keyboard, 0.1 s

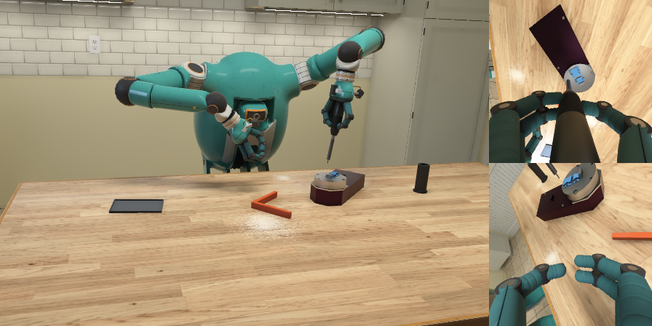R 76 409 1522, 67 72 18, -30 48 -82, 10, tips 0 -14 129, 12 13 131, -12 13 131. L 297 303 1477, -12 99 -8, 43 -2 -90, 19, tips 0 20 129, 12 -17 130, -12 -14 130. Base. Camera 527, 1 28 96, 100 -4 0

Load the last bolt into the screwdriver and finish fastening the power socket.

R> a21 r3 s5 k2 q2 j3 L> d4 f4 s6 l2 x15
